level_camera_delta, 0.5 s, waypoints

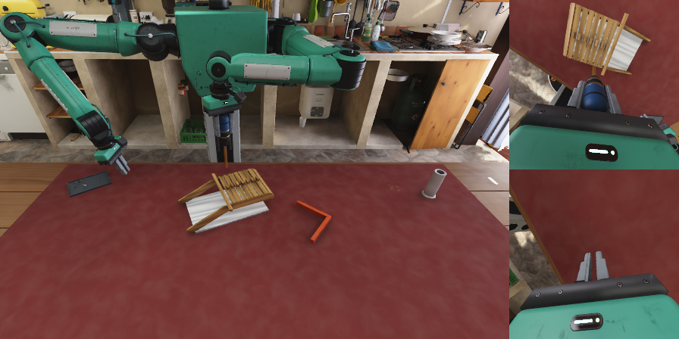R -493 621 825, 20 98 9, -19 13 -97, 9. L -98 430 791, 0 100 0, -85 0 -52, 36. Base. Camera 700, 0 60 80, 100 -1 0

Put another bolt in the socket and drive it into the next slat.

R365531534493524523501 L500499500500500500464 B500500500
